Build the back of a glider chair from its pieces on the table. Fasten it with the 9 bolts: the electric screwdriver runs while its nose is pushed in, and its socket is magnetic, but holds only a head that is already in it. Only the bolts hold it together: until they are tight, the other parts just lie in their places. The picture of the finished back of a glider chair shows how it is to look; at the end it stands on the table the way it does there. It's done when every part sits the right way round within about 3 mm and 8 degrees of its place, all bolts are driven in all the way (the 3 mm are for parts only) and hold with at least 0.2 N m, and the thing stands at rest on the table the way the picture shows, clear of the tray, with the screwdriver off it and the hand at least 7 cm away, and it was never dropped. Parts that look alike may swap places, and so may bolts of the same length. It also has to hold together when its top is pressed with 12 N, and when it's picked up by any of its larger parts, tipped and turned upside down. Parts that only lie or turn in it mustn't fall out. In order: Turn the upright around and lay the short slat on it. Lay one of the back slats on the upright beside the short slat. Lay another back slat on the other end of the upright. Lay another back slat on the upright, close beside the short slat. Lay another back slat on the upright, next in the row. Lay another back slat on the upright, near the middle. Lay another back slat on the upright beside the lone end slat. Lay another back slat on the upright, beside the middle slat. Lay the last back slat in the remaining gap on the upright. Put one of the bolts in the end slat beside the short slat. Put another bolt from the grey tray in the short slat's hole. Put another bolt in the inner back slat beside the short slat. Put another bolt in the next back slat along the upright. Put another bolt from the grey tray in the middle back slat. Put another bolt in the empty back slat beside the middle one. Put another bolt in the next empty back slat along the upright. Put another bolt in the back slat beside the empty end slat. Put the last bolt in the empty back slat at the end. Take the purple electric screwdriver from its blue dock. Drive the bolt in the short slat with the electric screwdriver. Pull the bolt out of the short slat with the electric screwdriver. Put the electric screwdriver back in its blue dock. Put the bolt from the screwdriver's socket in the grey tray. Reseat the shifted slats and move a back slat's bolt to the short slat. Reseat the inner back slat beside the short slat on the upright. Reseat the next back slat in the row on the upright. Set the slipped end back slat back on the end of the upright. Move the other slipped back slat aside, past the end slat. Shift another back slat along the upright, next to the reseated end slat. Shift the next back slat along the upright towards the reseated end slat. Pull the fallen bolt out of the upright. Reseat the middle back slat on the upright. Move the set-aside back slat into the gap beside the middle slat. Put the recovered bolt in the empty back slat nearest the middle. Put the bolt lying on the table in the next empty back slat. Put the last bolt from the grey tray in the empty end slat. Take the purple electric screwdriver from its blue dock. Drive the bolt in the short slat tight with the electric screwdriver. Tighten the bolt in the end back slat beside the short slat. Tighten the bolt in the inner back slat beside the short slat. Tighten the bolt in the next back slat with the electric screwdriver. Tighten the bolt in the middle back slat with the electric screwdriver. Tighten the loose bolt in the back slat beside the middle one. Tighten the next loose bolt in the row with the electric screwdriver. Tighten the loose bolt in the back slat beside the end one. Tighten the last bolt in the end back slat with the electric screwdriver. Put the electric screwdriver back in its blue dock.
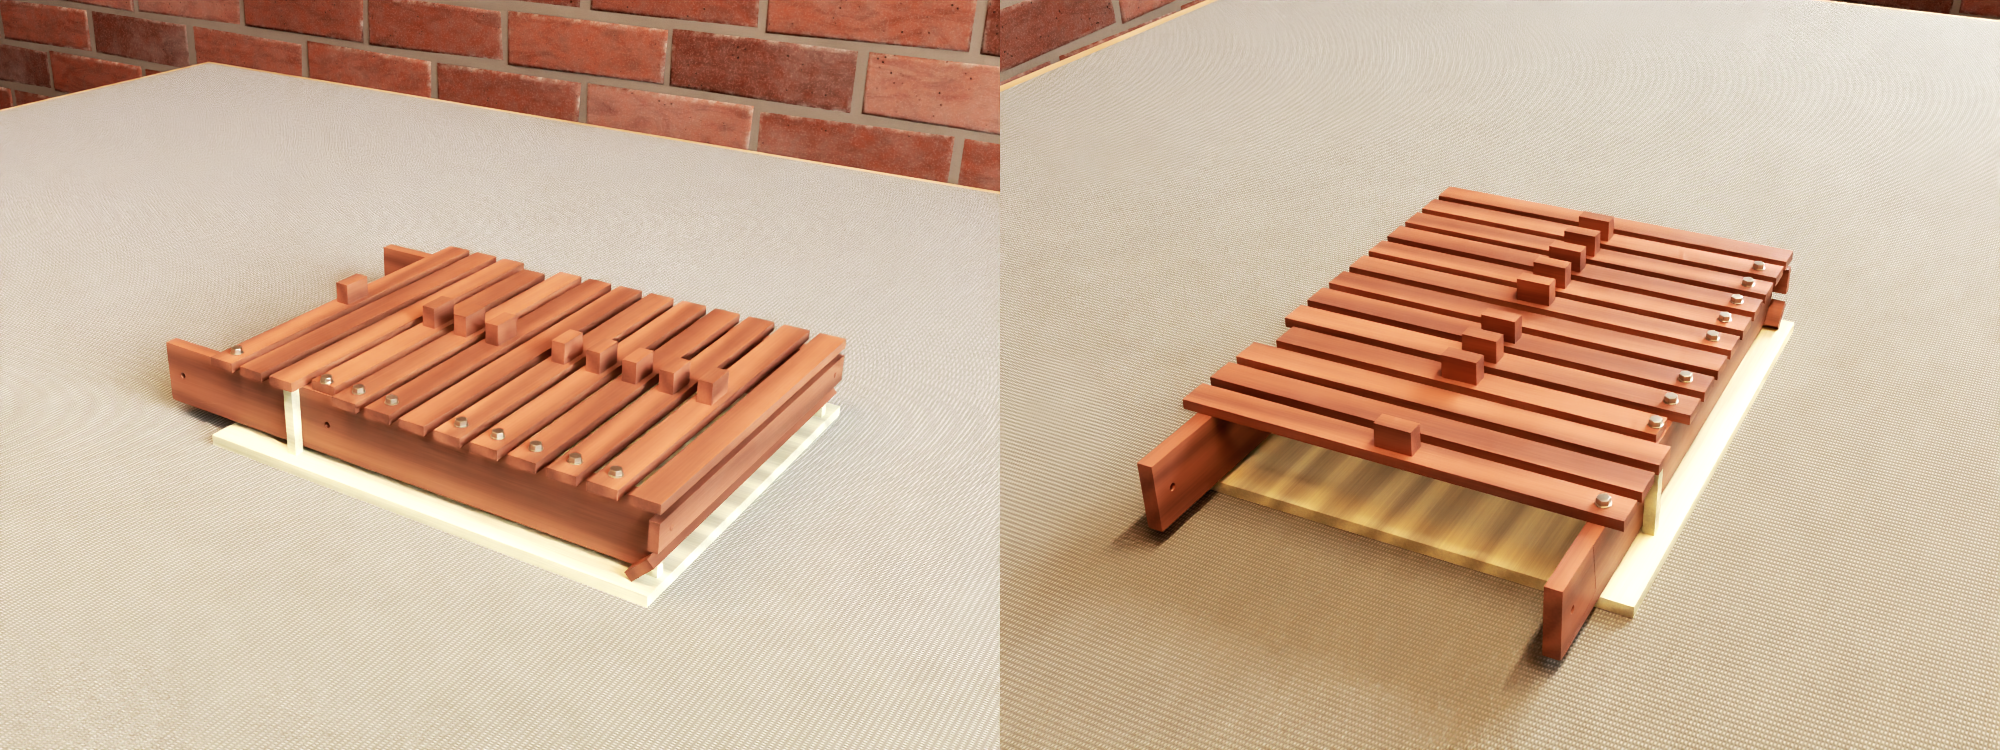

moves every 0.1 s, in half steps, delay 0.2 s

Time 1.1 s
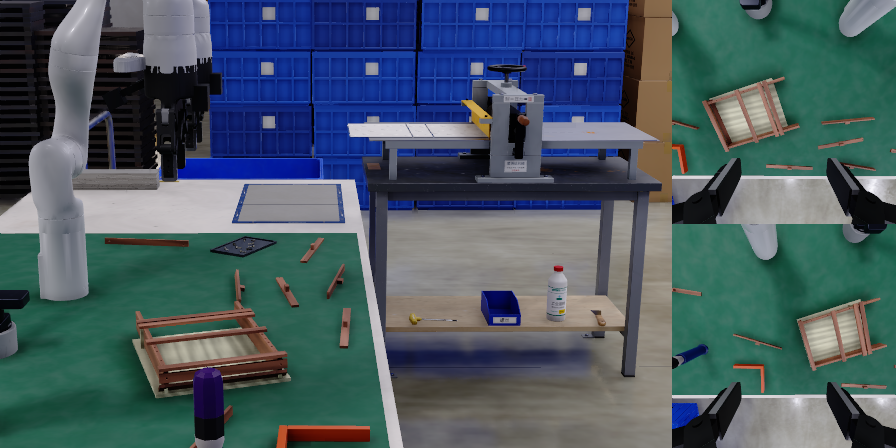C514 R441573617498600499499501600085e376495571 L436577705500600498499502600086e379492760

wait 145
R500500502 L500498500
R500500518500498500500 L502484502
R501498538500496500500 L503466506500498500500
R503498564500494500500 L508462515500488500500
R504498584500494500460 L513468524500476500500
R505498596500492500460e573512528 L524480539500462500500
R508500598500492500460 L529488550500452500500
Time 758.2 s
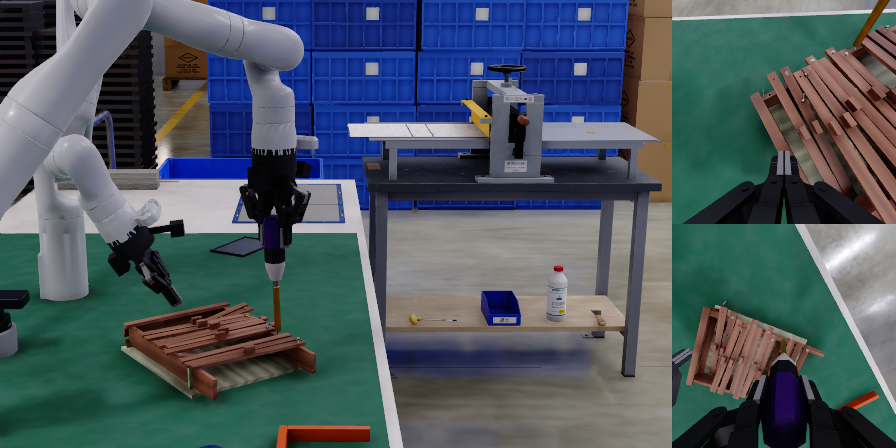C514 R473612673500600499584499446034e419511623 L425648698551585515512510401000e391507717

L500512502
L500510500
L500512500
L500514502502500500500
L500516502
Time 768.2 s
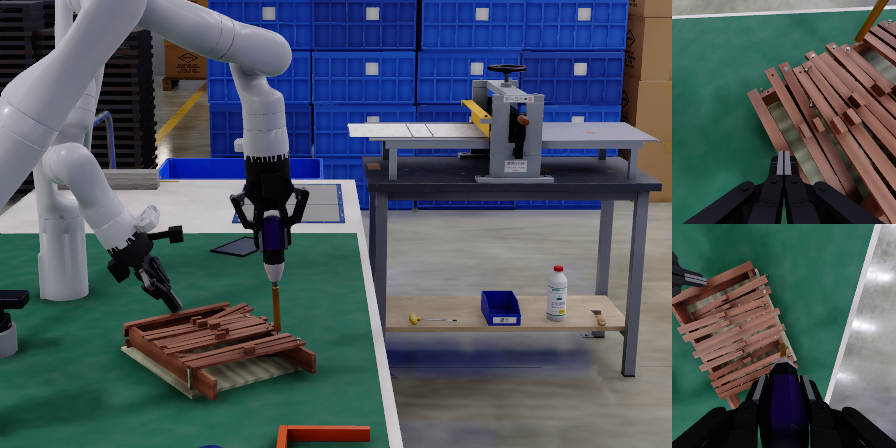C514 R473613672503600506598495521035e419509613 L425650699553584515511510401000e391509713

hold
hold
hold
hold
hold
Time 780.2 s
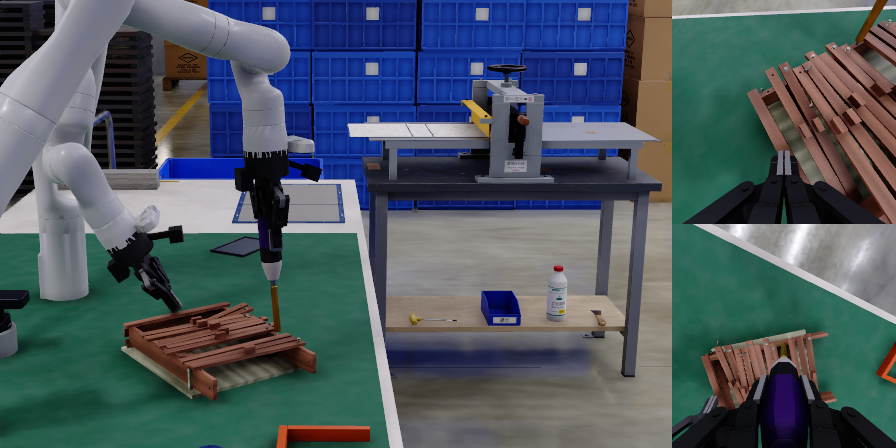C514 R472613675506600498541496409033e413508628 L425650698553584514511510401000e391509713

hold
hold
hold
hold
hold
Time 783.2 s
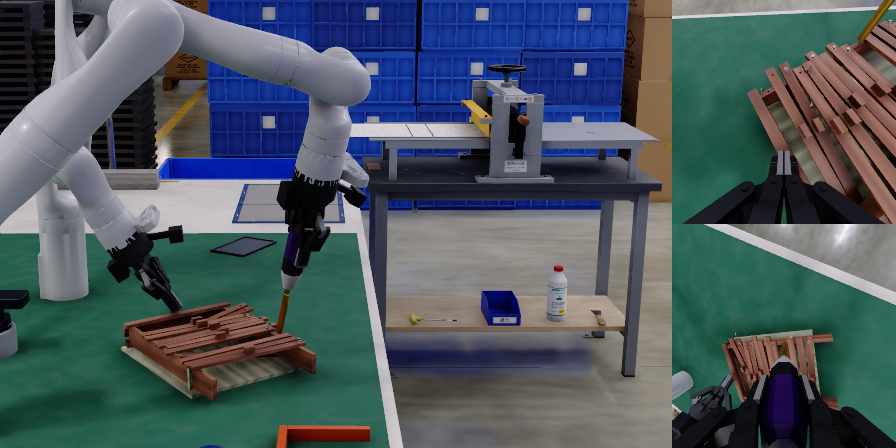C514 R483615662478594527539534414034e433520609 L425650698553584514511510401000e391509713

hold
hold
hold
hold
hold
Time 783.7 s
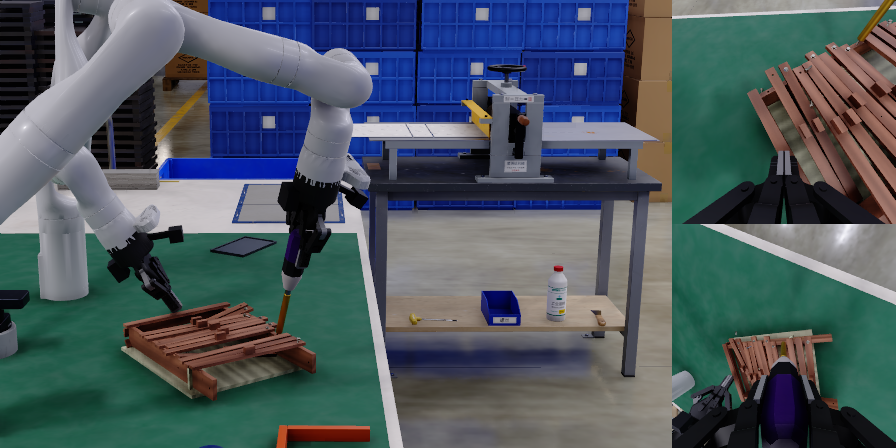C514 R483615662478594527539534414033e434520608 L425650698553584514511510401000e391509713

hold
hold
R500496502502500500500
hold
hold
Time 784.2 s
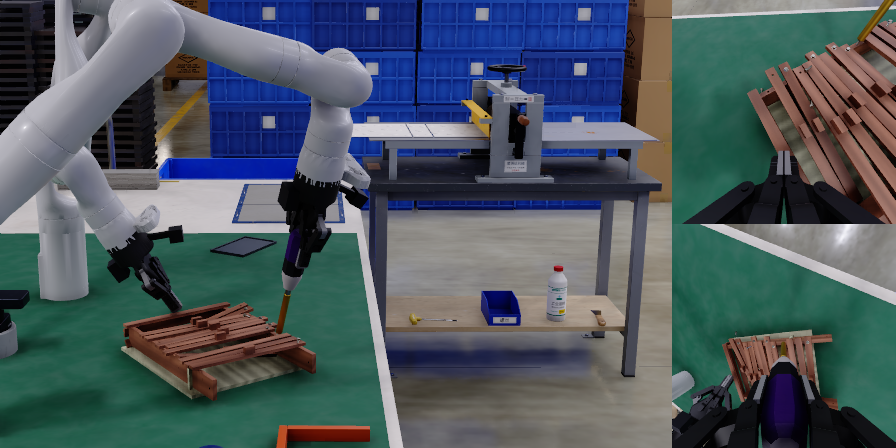C514 R484615662479594527539534414033e434520608 L425650698553584514511510401000e391509713

hold
R500498500
hold
R500498500
hold
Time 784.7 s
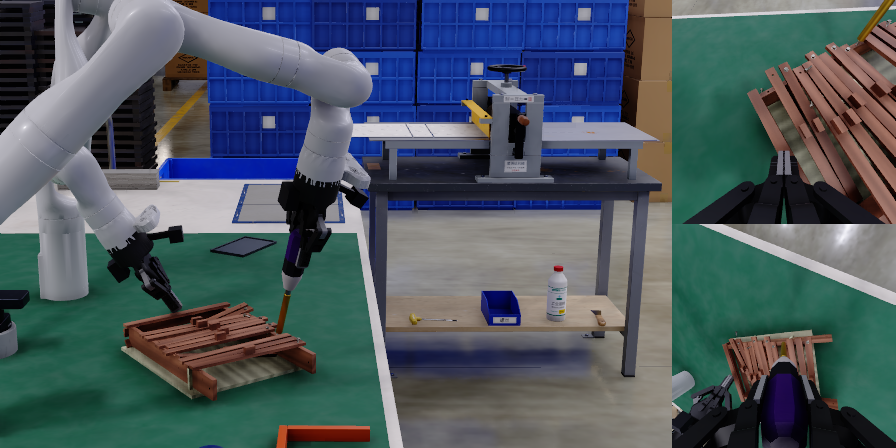C514 R484615662478594528539534414033e434520608 L425650698553584514511510401000e391509713

hold
R500500500
hold
hold
hold
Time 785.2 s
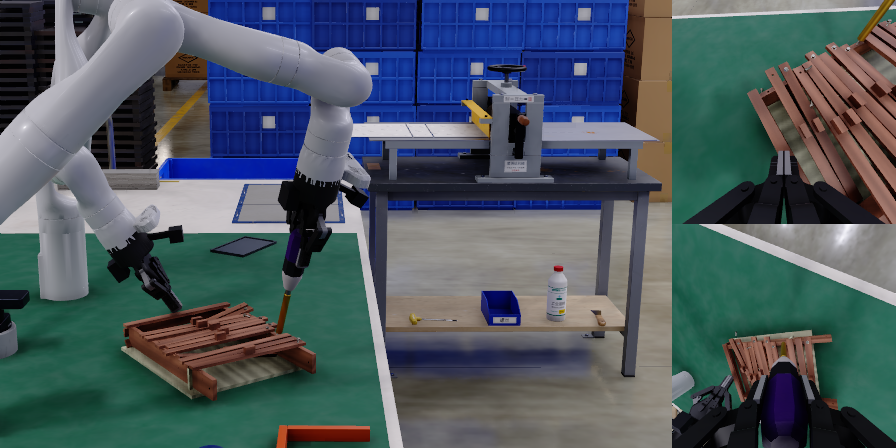C514 R484615662479594527539534414033e434520608 L425650698553584514511510401000e391509713

R498498502
hold
hold
hold
hold
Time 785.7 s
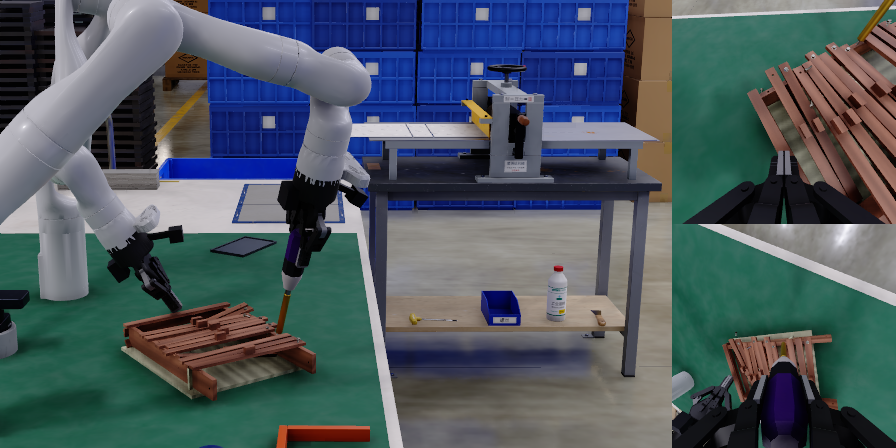C514 R484615662479594527539534414034e433519608 L425650698553584514511510401000e391509713

hold
R500500500502500502500
R501502496505500503500
R505504491509500505500
R508508487511500509500
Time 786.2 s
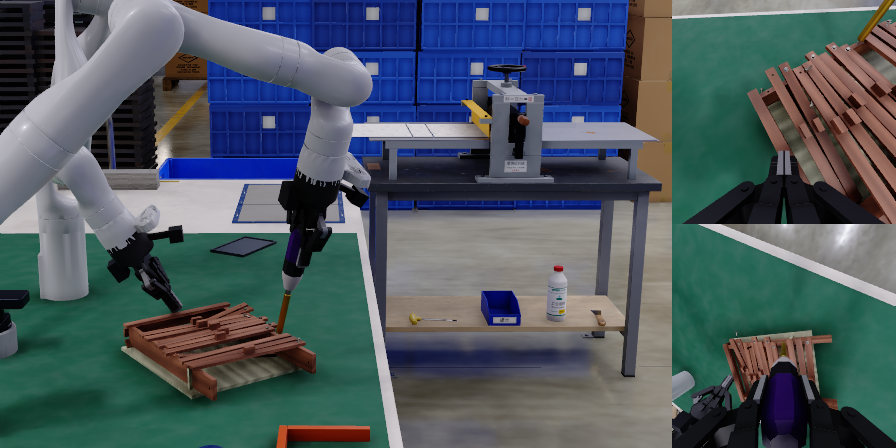C514 R484615662479594528539534414033e434520608 L425650698553584514511510401000e391509713

R510508486511500509500
R509508489511500509500
R507508489511500507500
R507510489509500507500
R505508491507500507500
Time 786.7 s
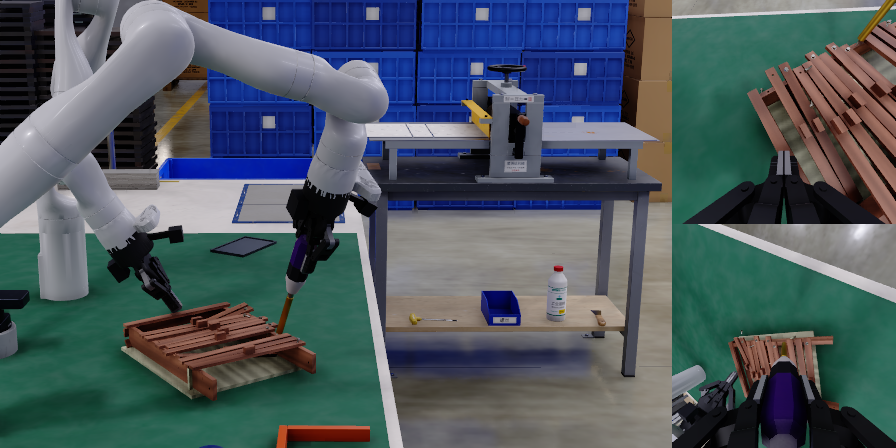C514 R486617658473589536537544418033e438524603 L425650698553584514511510401000e391509713

hold
R498502500
hold
hold
hold
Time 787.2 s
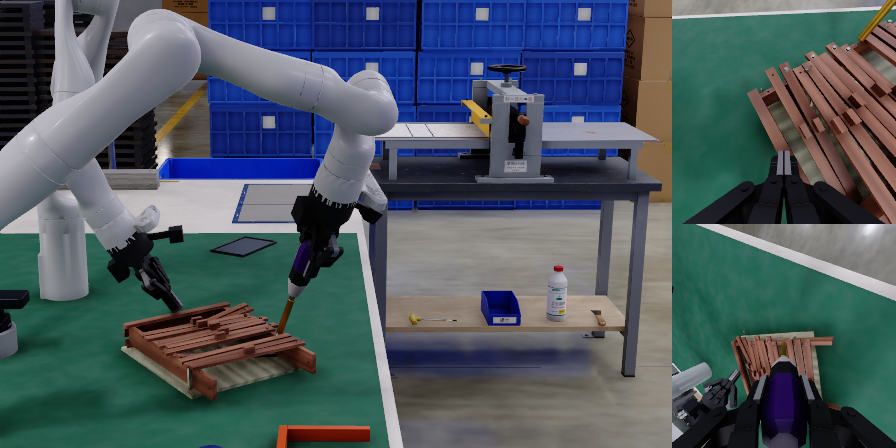C514 R487618657471587539535548420033e441527600 L425650698553584514511510401000e391509713

hold
hold
hold
hold
hold
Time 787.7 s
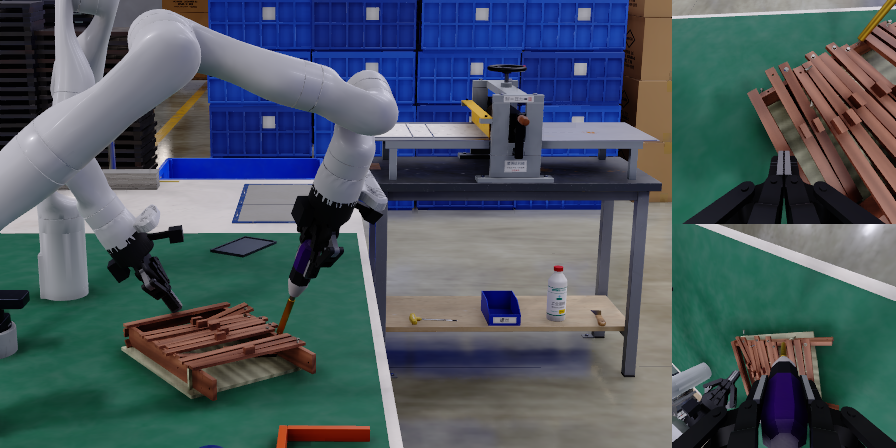C514 R487618657471587540535548420033e441527600 L425650698553584514511510401000e391509713

hold
hold
hold
hold
hold
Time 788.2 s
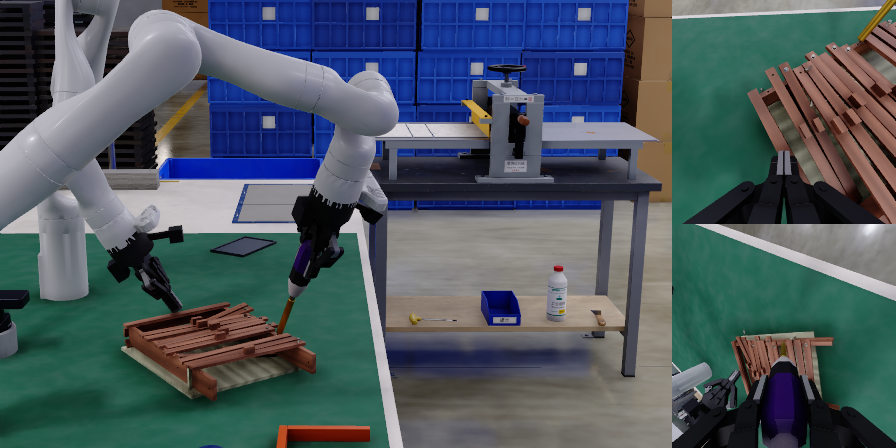C514 R487618657471587540535548420034e441527600 L425650698553584514511510401000e391509713

hold
hold
hold
hold
hold
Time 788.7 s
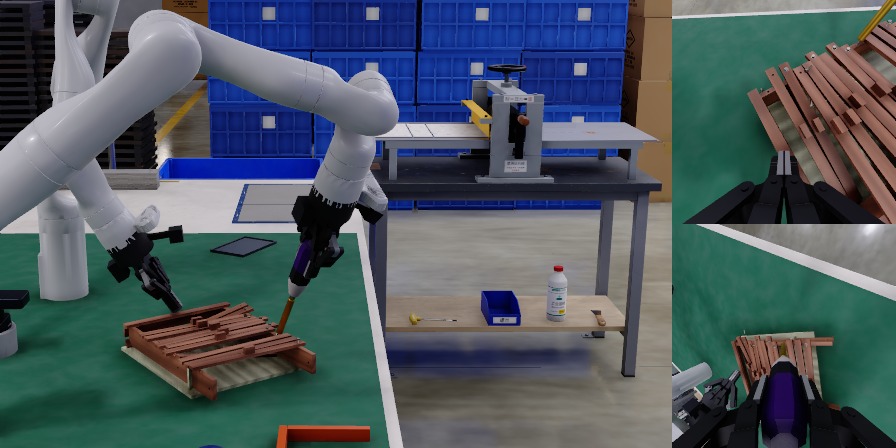C514 R487618657471587540535548420034e441527600 L425650698553584514511510401000e391509713

hold
hold
R500502500502500502500
R502504498505498505500
R505506493507500507500
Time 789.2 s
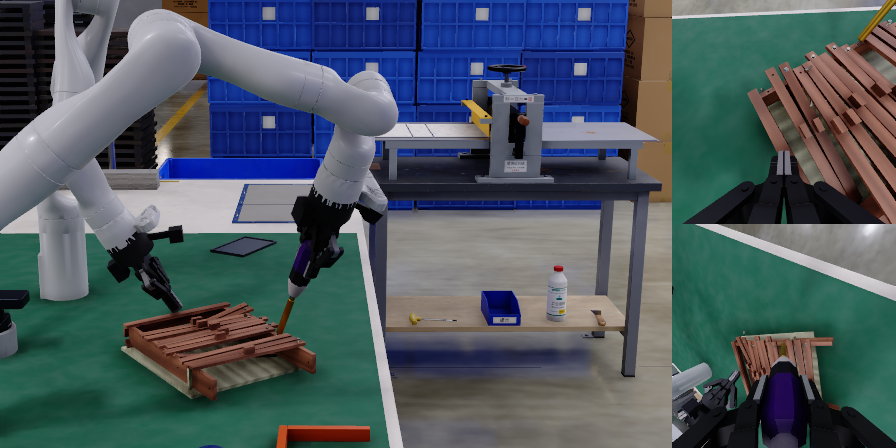C514 R487618656471587540535548420034e441527600 L425650698553584514511510401000e391509713

R505508489509500507500
R507510489509500507500
R510508486507500505500
R507506493505500503500
hold
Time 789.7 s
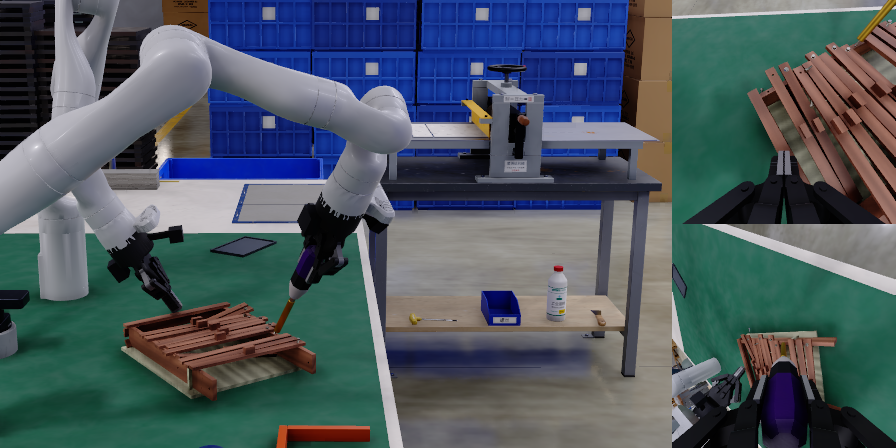C514 R489620654465582546532557424034e445532596 L425650698553584514511510401000e391509713

hold
hold
hold
R500498500502502498500
hold
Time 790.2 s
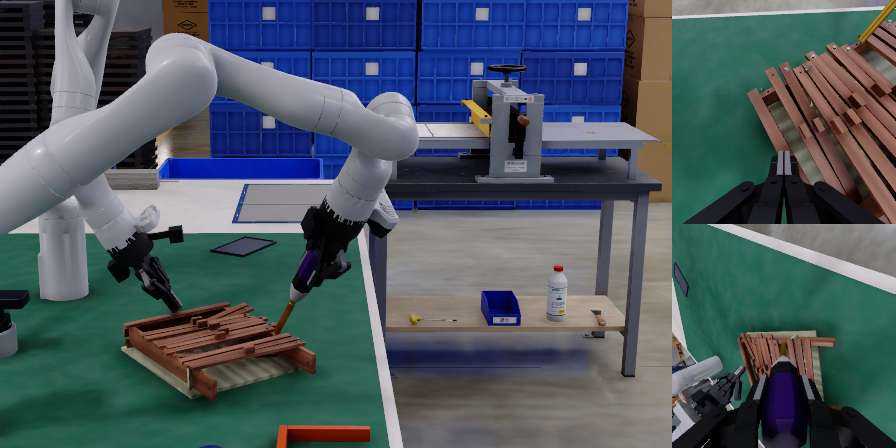C514 R489620654464581546532557425034e447535595 L425650698553584514511510401000e391509713

hold
hold
hold
hold
R502498500
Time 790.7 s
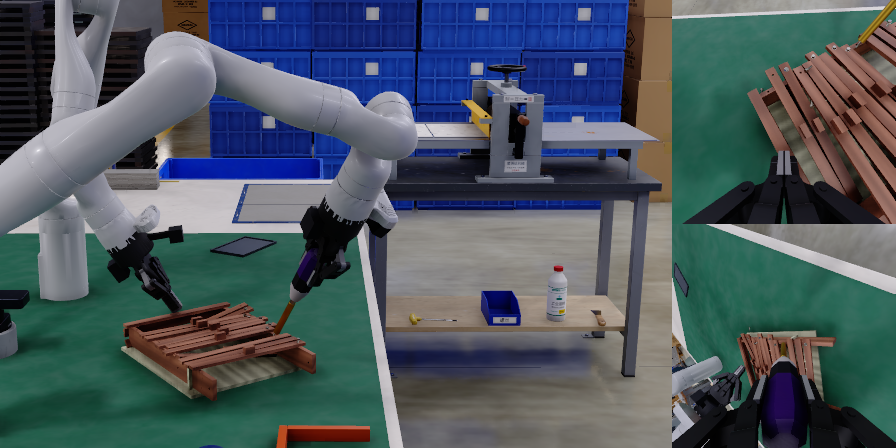C514 R489620654464581546532557425034e447534595 L425650698553584514511510401000e391509713

hold
hold
hold
hold
hold
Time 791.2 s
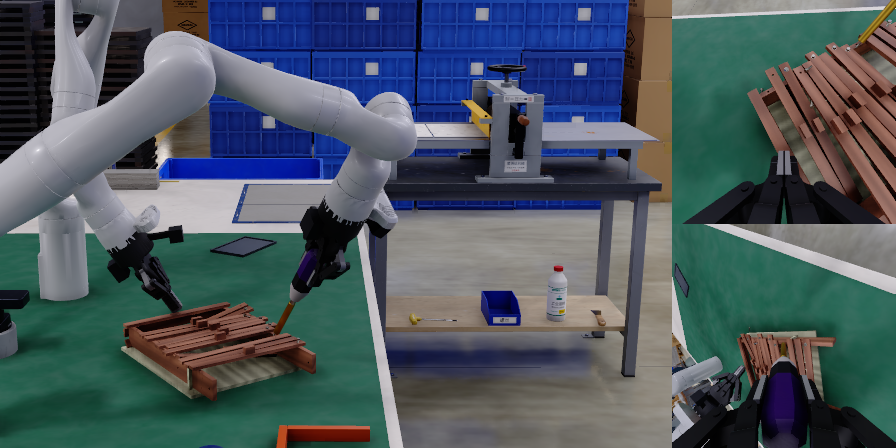C514 R489620654464581547532557425034e446534595 L425650698553584514511510401000e391509713

hold
hold
hold
hold
hold
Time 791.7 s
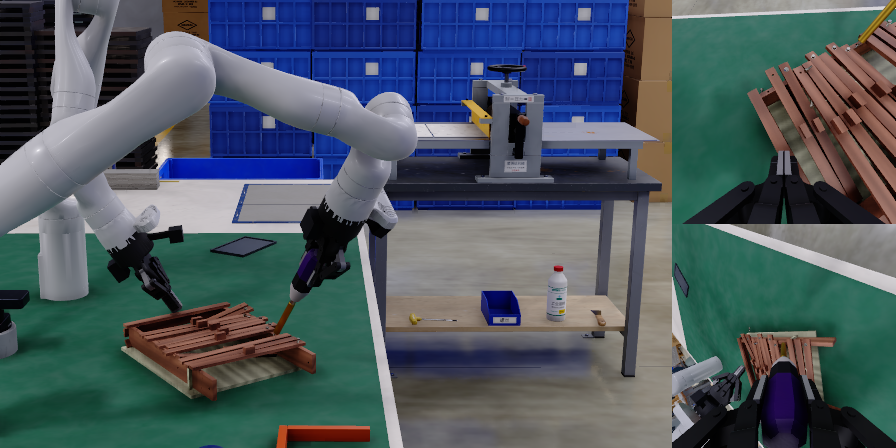C514 R489620654464581547532557425034e447534595 L425650698553584514511510401000e391509713

hold
hold
hold
hold
hold
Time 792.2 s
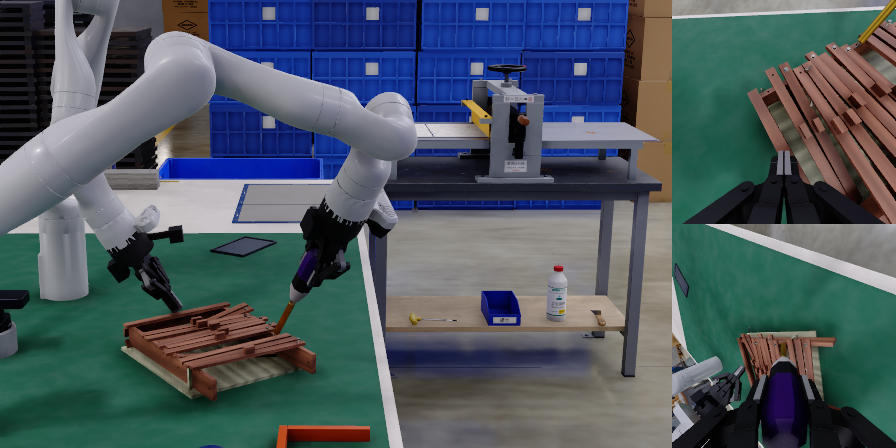C514 R489620654465581547532557425034e447534595 L425650698553584514511510401000e391509713

hold
hold
hold
hold
hold
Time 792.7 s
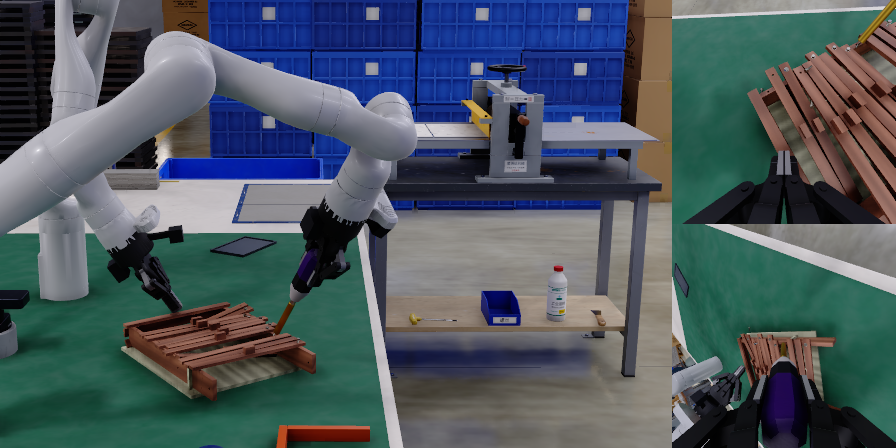C514 R489620654465581547532557425034e447534595 L425650698553584514511510401000e391509713

hold
hold
hold
hold
hold
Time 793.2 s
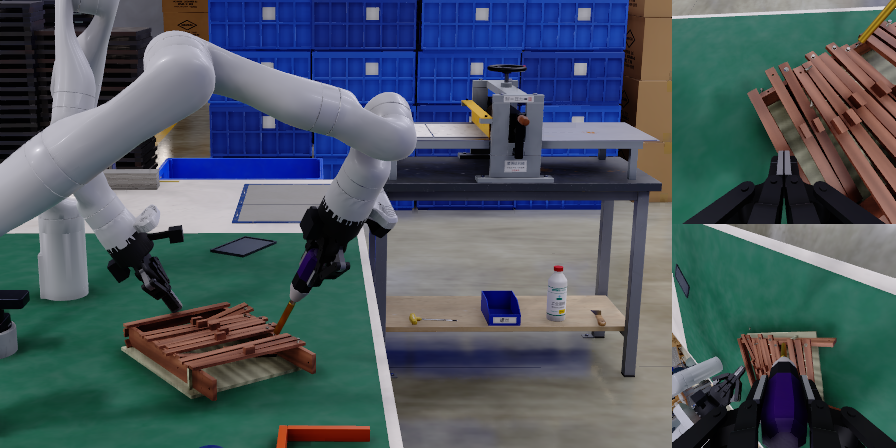C514 R489620654465581547532558425034e446534595 L425650698553584514511510401000e391509713

hold
hold
hold
hold
hold
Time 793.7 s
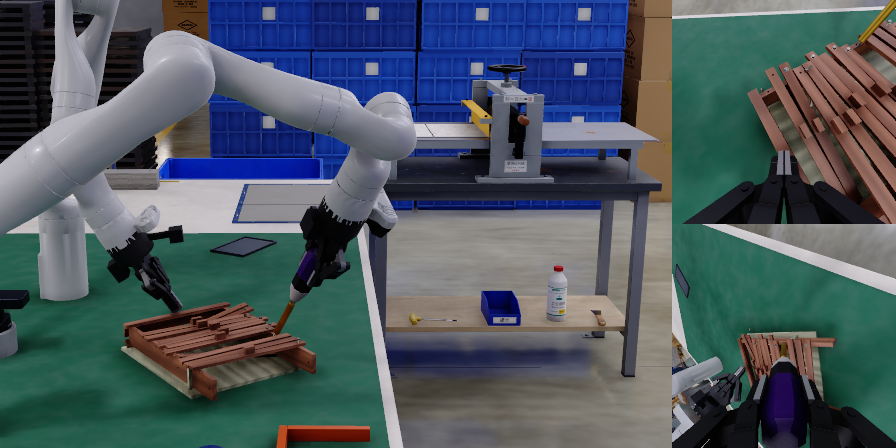C514 R489620654465581547532558425034e446534595 L425650698553584514511510401000e391509713

hold
hold
hold
hold
hold
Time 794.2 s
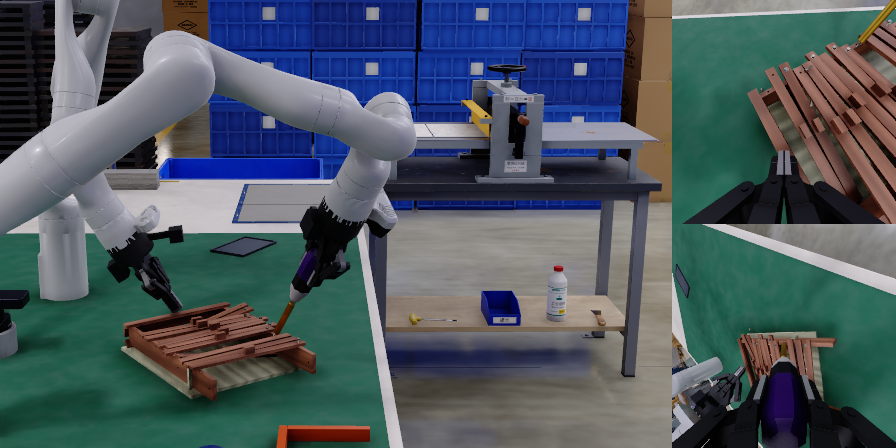C514 R489620654465581547532558425034e446534595 L425650698553584514511510401000e391509713

hold
hold
hold
hold
hold
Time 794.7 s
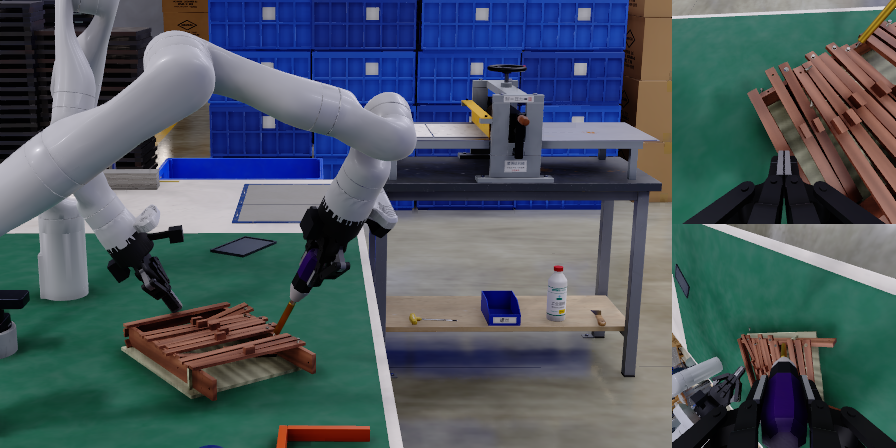C514 R489620654465581547532558425034e446534595 L425650698553584514511510401000e391509713

hold
hold
R502498500
R502494500
R502490498
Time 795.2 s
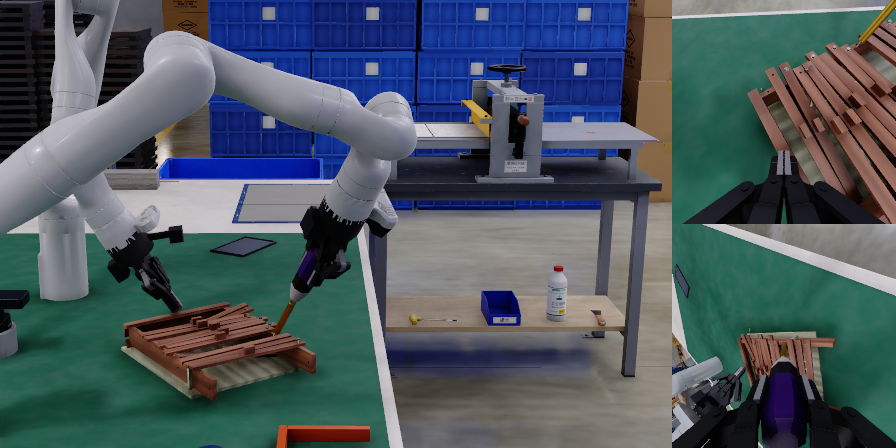C514 R489620654465581547532558425034e446534595 L425650698553584514511510401000e391509713

R504488497
R503486494500500500500
R505482493
R505480491
R507476491
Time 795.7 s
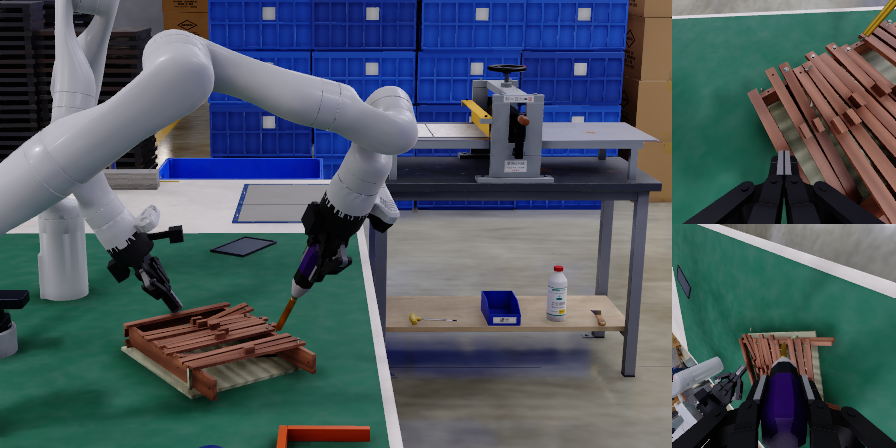C514 R490618653465581547532557425034e446533595 L425650698553584514511510401000e391509713

R505476491
R507478493
R503484495
R504490497
hold
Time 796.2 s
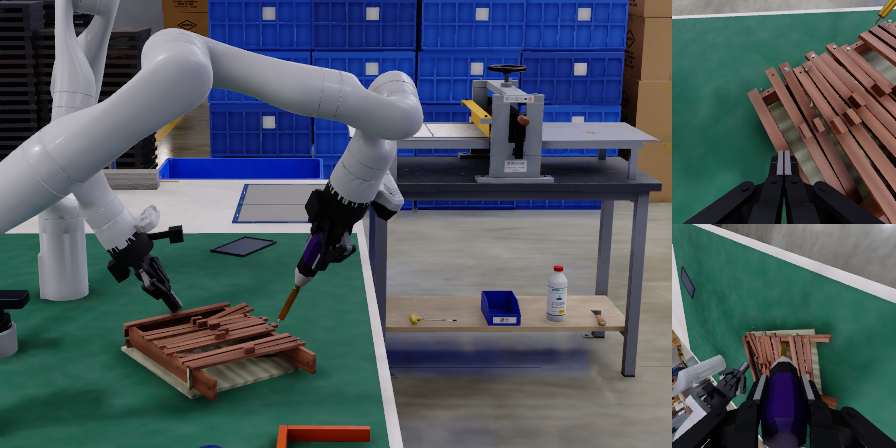C514 R491613651465581547532557425034e446533594 L425650698553584514511510401000e391509713

R500498500
R500498500
hold
hold
hold
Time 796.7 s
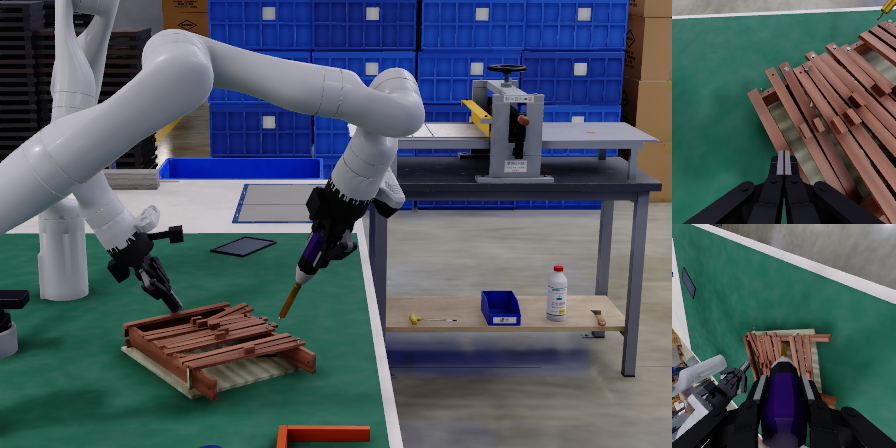C514 R492612651465581547532557425034e446533594 L425650698553584514511510401000e391509713

hold
hold
hold
hold
hold
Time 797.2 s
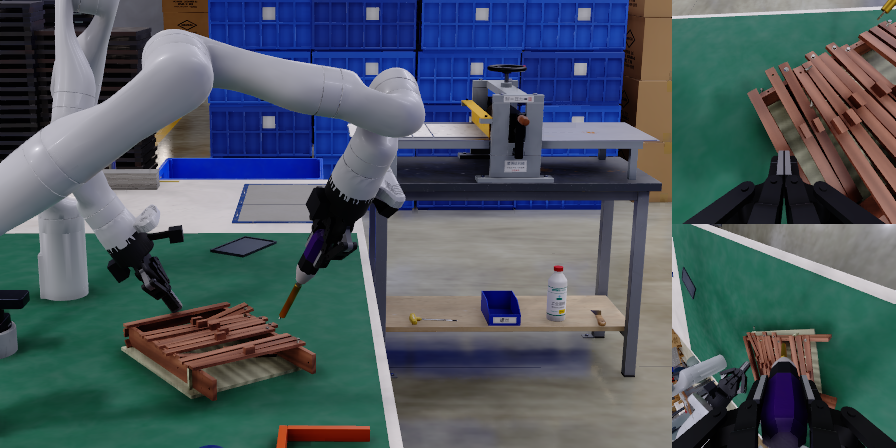C514 R492612651465581547532557425034e446533594 L425650698553584514511510401000e391509713

hold
hold
hold
hold
hold
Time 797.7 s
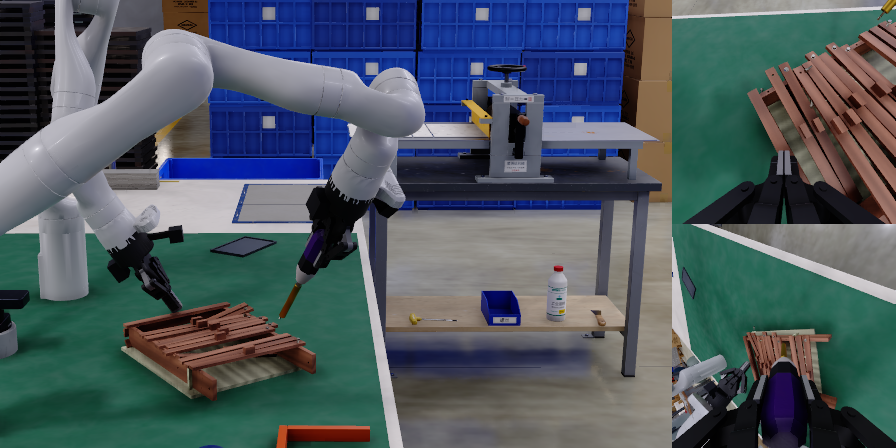C514 R492612651465581547532557425034e446533594 L425650698553584514511510401000e391509713

hold
hold
hold
hold
hold
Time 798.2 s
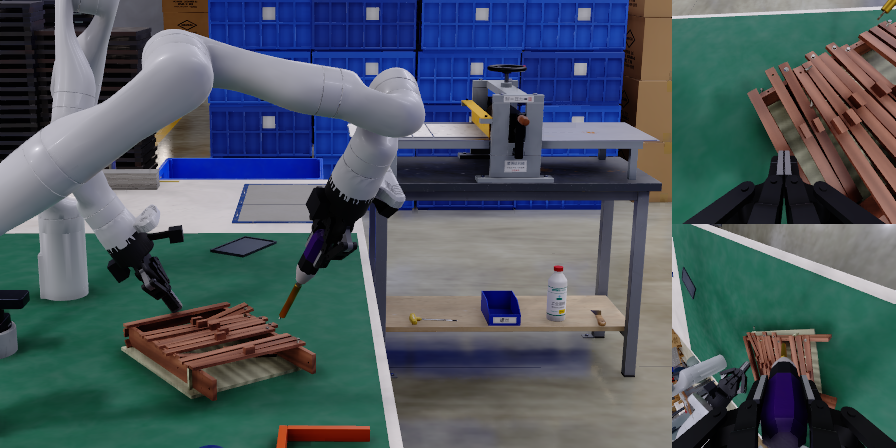C514 R492611651465581547532557425034e446533594 L425650698553584514511510401000e391509713

hold
hold
hold
hold
hold
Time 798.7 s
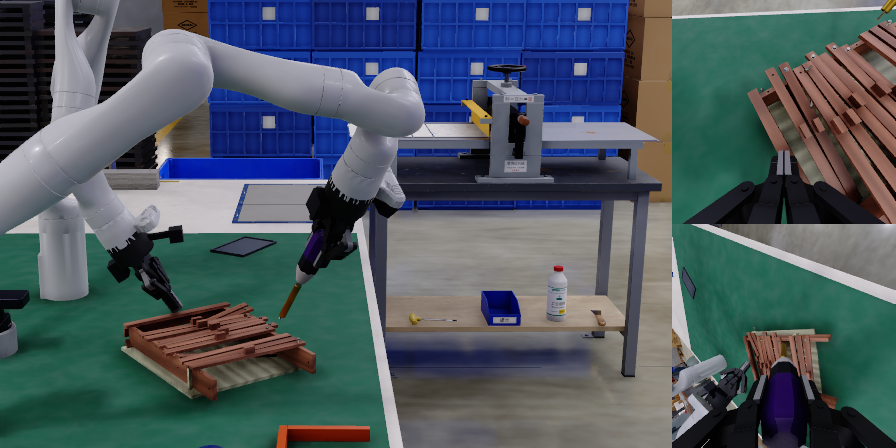C514 R492612651465581547532557425034e446533594 L425650698553584514511510401000e391509713

hold
hold
hold
hold
hold
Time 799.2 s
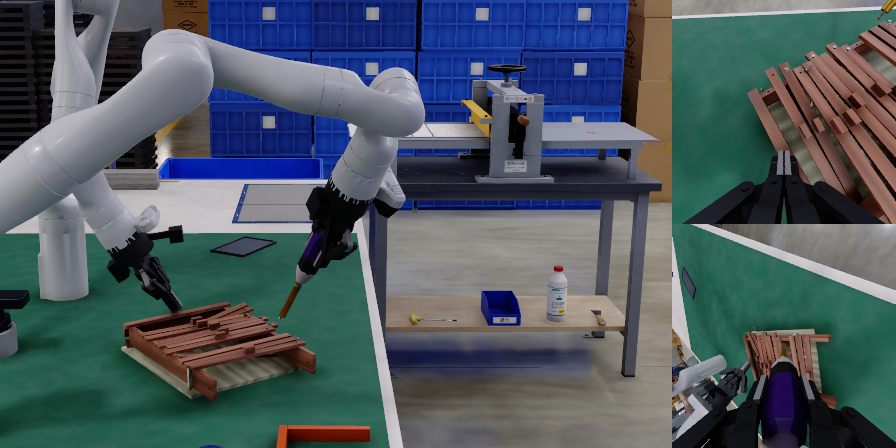C514 R492612651465581547532557425034e446533594 L425650698553584514511510401000e391509713

hold
hold
hold
hold
hold
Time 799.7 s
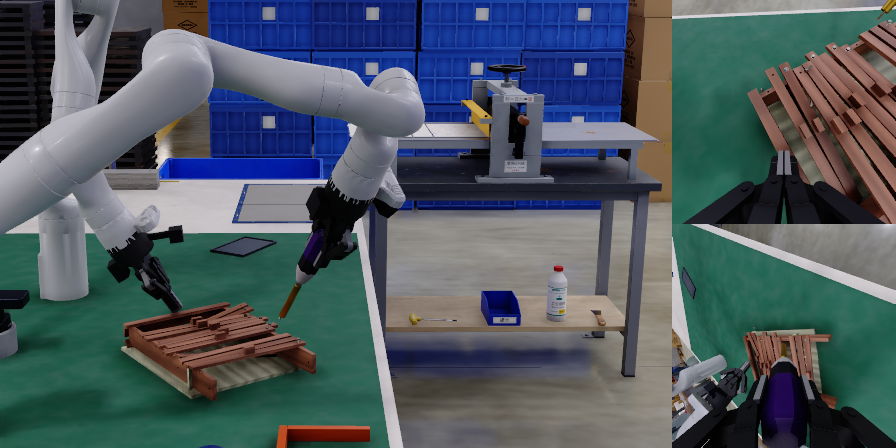C514 R492612651465581547532557425034e446533594 L425650698553584514511510401000e391509713

hold
hold
hold
hold
hold
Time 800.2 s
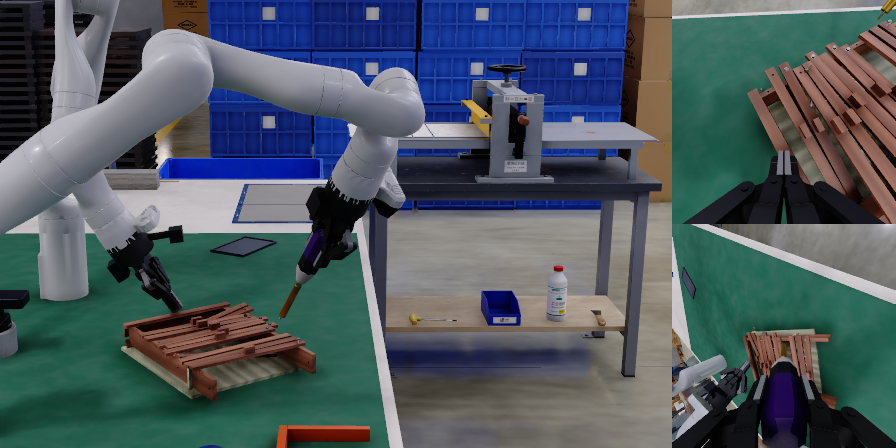C514 R492612651465581547532557425034e446533594 L425650698553584514511510401000e391509713

hold
hold
hold
hold
hold
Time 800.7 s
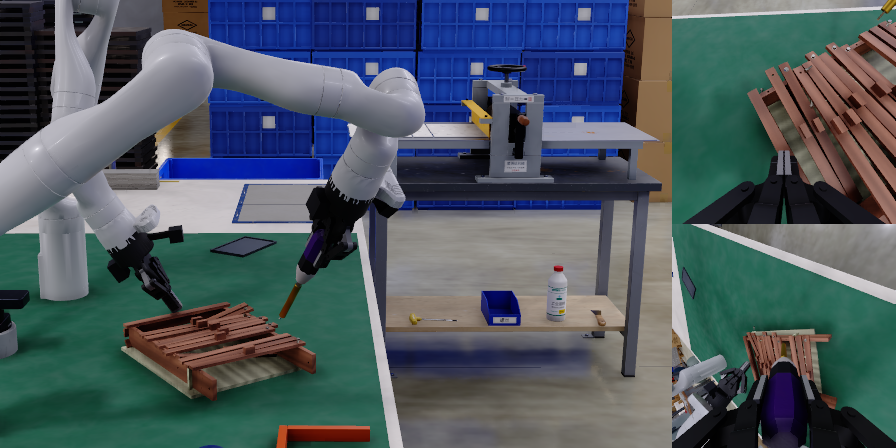C514 R492612651465581547532557425034e446533594 L425650698553584514511510401000e391509713

hold
hold
hold
hold
hold
